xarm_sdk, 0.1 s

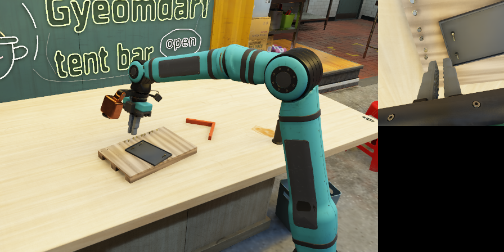R 746 237 87, -5 23 -97, -98 -22 0, 9. Base. Camera -257 784 725, 68 -56 -47, -60 -80 7
arm.set_servo_cartesian([745.7, 237.5, 86.8, 179.9, 13.7, -77.6])
arm.set_gripper_position(69)
base.move(0.0, 0.0, 0.0)

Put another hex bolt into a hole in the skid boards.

arm.set_servo_cartesian([733.6, 222.4, 87.6, 180.4, 34.6, -74.3])
arm.set_gripper_position(73)
base.move(0.0, -0.1, 0.0)
